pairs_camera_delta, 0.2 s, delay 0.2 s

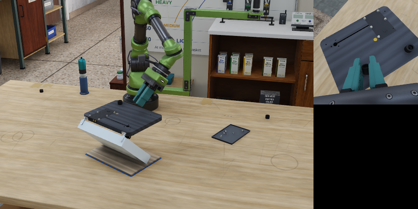R -64 -12 1588, -58 82 5, -45 -37 81, 17. Camera 840, -1 -92 -40

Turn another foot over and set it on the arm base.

position x=+33 y=+3 z=-7 rotation rx=-14.3 ry=-10.6 rz=+24.6 grip=-17
